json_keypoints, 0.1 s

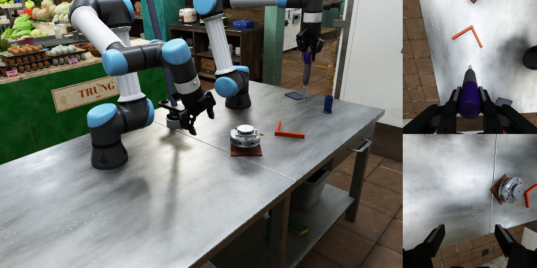R 463 -264 231, -1 34 -94, 1 94 34, 85. L 470 418 334, 0 0 -100, -100 6 0, 31. Camera 1184 -959 673, -65 62 -43, 70 71 -4
{"right": {"points": [464.4, -304.8, 343.8, 462.7, -313.3, 213.2, 463.6, -214.5, 248.9]}, "left": {"points": [470.5, 417.9, 454.3, 444.7, 419.6, 334.4, 495.4, 416.5, 334.2]}}

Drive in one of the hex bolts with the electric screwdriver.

{"right": {"points": [464.3, -304.8, 343.9, 462.7, -313.1, 213.2, 463.6, -214.4, 249.0]}, "left": {"points": [462.4, 367.2, 455.3, 452.2, 367.1, 335.3, 472.2, 365.8, 335.3]}}
